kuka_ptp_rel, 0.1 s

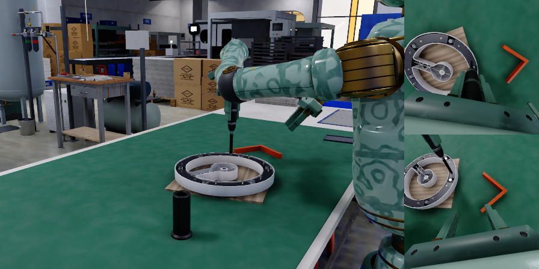R joints 49 48 -45 129 78 -86 43, 488 -133 136, 45 45 -77, 71 -71 0, 60. L joints 88 9 -64 67 119 -135 102, 593 64 177, 0 0 -100, 0 -100 0, 29. Torso joints 254. Base. Camera -213 941 417, 71 -66 -25, -67 -74 1

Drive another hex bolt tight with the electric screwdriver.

L: PTP_REL {A1 -0.06, A2 -0.08, A3 0.05, A4 -0.17, A5 -0.18, A6 0.07, A7 -0.17}
L: GRIP(19.3)
